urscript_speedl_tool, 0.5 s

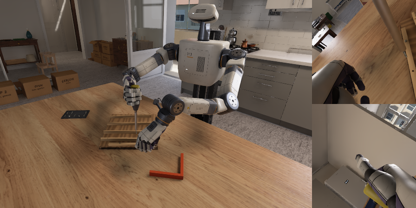R -38 260 663, 77 -25 -58, -63 -21 -75, 0, tips 68 94 79, 21 54 91, 5 46 86, -11 43 82, -29 47 77. L -27 500 601, 0 100 0, 87 0 49, 3, tips 17 -34 106, 18 -60 108, 7 -44 75, -10 -40 66, -21 -39 60. Base. Camera 564, 1 43 90, 100 -1 0

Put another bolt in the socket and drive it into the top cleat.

speedl(in_tool([-0.059, -0.014, -0.015, 0.00, 0.00, -0.01]), a=5) # right
rq_move(255) # right
set_thumb([0.000, 0.000, 0.000]) # right
set_index([0.000, 0.000, 0.000]) # right
set_middle([0.000, 0.000, 0.000]) # right
set_ring([0.000, 0.000, 0.000]) # right
set_little([0.000, 0.000, 0.000]) # right
speedl(in_tool([-0.006, 0.005, 0.038, 0.00, 0.00, 0.00]), a=5) # left
rq_move(247) # left
set_thumb([0.000, 0.000, 0.000]) # left
set_index([0.000, 0.000, 0.000]) # left
set_middle([0.000, 0.000, 0.000]) # left
set_ring([0.000, 0.000, 0.000]) # left
set_little([0.000, 0.000, 0.000]) # left
set_base([0.000, 0.000, 0.000])
